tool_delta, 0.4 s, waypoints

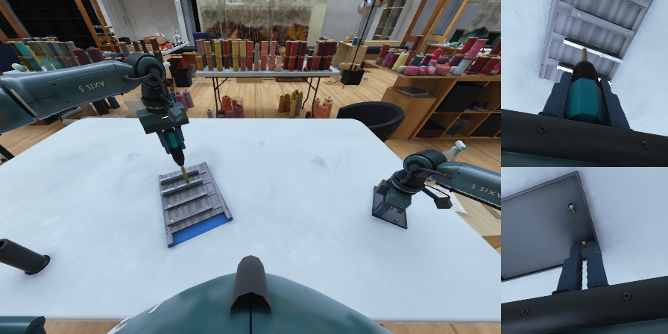R 428 478 315, -1 100 1, -58 1 -81, 7. L -230 295 419, -1 100 1, -84 0 -54, 34. Base. Head 0 42. Camera 494, 0 67 74, 100 0 0

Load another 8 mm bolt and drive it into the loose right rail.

R500500501500500500501 L502498500500500500467 B500500500
